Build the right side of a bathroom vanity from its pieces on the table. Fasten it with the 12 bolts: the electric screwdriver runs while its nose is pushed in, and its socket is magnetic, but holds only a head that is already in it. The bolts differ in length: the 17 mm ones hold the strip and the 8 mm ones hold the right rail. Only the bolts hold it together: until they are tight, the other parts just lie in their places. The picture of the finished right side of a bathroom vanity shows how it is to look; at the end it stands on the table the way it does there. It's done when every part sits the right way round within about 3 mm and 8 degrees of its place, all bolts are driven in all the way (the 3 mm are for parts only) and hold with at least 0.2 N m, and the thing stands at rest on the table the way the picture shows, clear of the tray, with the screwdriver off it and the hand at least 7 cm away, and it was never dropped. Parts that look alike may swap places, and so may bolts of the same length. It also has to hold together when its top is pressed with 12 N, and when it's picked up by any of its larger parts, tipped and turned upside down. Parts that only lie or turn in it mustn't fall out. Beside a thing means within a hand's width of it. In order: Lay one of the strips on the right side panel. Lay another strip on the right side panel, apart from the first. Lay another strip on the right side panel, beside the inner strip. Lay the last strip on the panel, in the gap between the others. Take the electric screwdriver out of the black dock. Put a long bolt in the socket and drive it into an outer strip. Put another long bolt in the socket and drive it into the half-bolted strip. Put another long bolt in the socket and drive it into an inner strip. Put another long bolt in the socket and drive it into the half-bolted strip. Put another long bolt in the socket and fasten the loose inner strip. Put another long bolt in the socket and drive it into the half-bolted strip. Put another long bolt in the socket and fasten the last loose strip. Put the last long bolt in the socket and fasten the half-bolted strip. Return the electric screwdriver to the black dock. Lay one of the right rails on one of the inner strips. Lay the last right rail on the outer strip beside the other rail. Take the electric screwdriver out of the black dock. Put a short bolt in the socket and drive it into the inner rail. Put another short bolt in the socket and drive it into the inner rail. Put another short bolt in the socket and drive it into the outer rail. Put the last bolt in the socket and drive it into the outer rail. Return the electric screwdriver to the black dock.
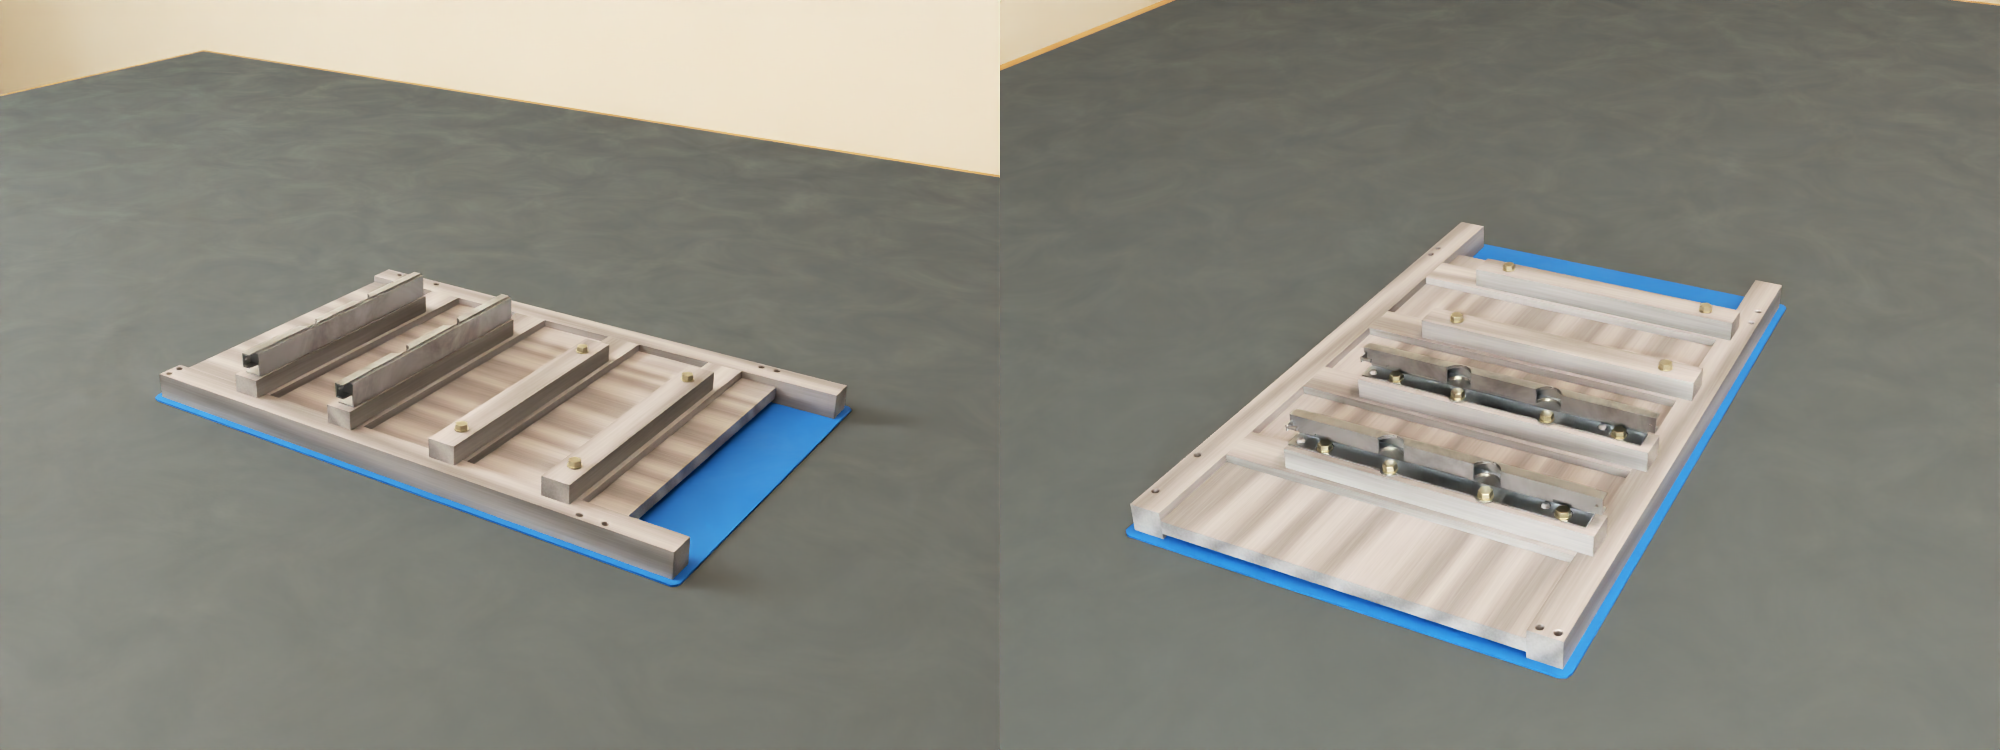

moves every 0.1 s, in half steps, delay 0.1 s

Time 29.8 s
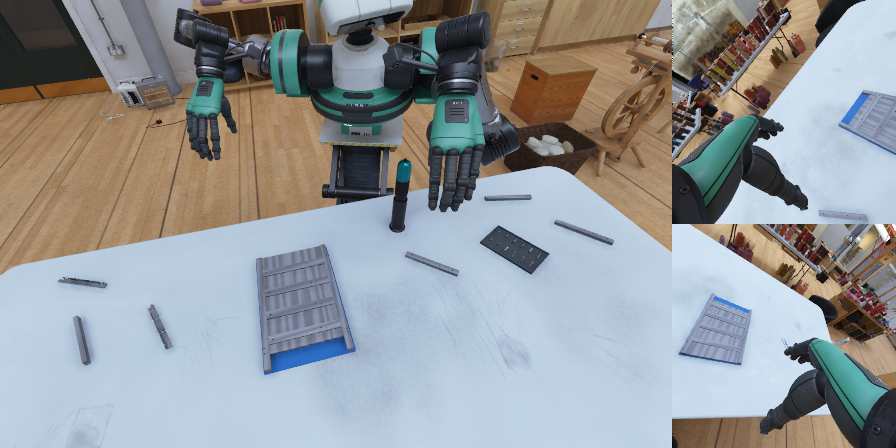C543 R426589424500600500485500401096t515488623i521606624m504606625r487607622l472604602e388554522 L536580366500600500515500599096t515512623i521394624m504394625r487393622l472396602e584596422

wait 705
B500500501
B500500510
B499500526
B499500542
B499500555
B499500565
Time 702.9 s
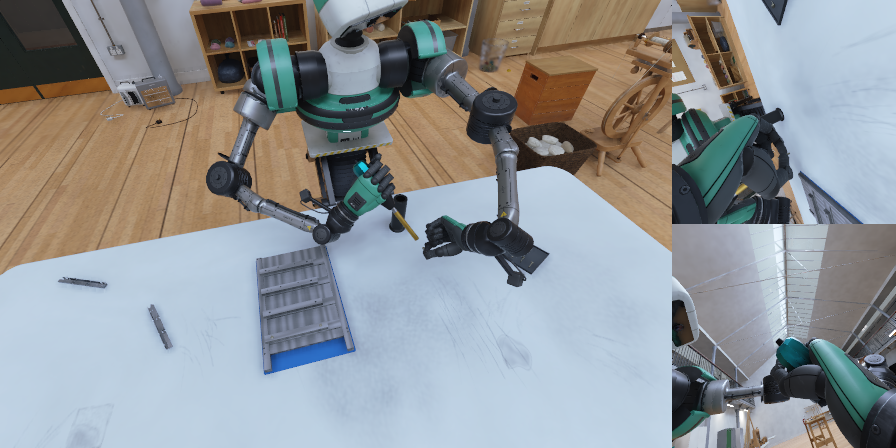C543 R521601413565478572528418450000t536565602i520536571m505534571r491529568l480528567e417626433 L542644379419558507469469410000t518460606i519447608m507456567r490459559l479459554e584587433

R504504496
L500496503
hold
hold
R500498500497500500500
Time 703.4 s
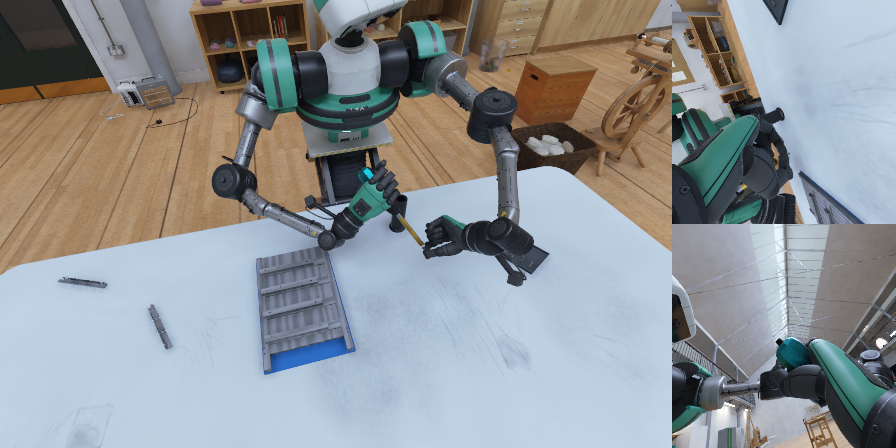C543 R524605411565478573528418450000t536565602i520536571m505534571r491529568l480528567e420627432 L542643379419558507470469410000t518460606i519447608m507456567r490459559l479459554e584587433

L500500500
Rl499511480
Rm500510484
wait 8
Rl498511481
Lt500498500
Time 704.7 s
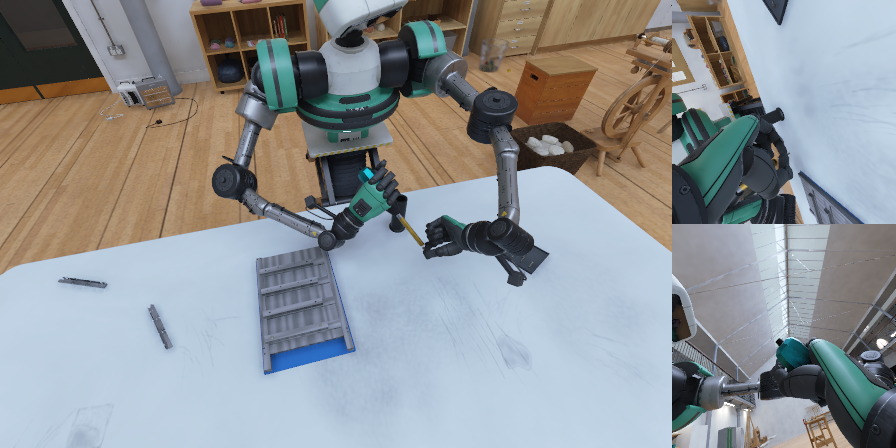C543 R524605411565479573528418451000t536565602i520536571m505534571r491529568l480528567e420627432 L542643379419558507470469410000t518460606i519447608m507456567r490459559l479459554e584587433

Rm500510483
hold
hold
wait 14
Rl499511480 Lt500498499i500503498
Lt501495497i501506496m500500499l500500499
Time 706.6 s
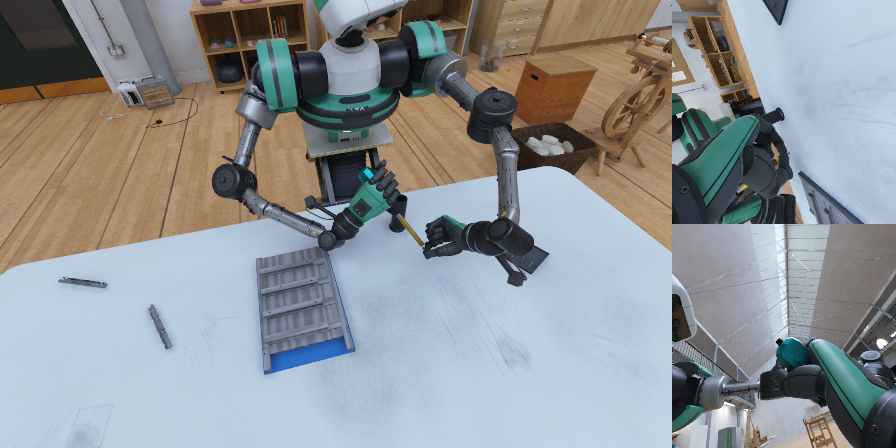C543 R524605411565479573528418451000t536565602i520536571m506534571r491529568l480528567e420627432 L542643379419558507470469410000t518460606i519447608m507456567r490459559l479459554e584587433

Lm500500498r500499498l500500498
L500496500499502501500m500500497
L501492501497502500500r500499498l500499498
L501490501497502500500m500499498r500499498
L501490501497502500500
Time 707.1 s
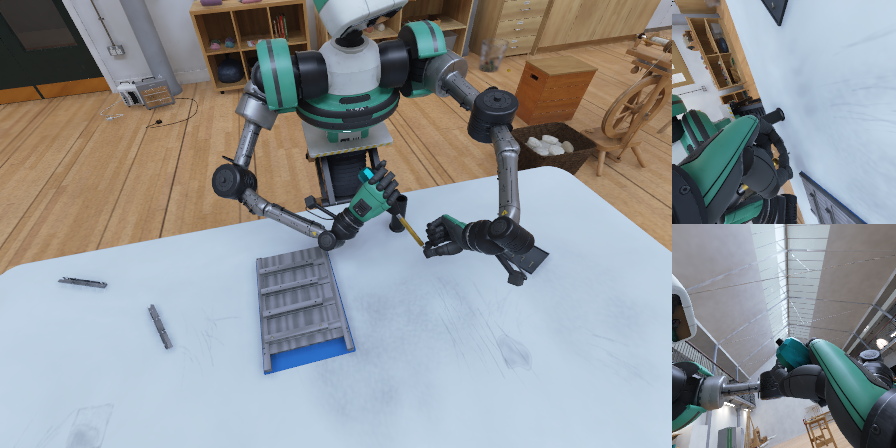C543 R524605411565478573528418451000t536565602i520536571m506534571r491529568l480528567e420627432 L542642379419558507469468411000t518460606i519447608m507456564r490458557l478459552e585586434

L499492501
L494494503
Rm500510484
Rl498511481 L496496502
L496498502
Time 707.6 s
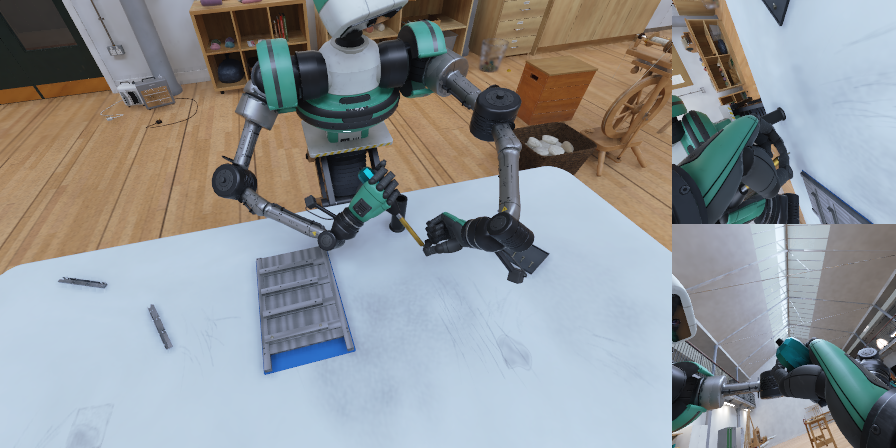C543 R524605411565479573528418451000t536565602i520536571m506534571r491529568l480528567e420627432 L541641379419558507468467411000t518460606i519447608m507455563r490457556l478458551e586585434

hold
L496498502
Rl499511481
L496498502
L499500501499498499500
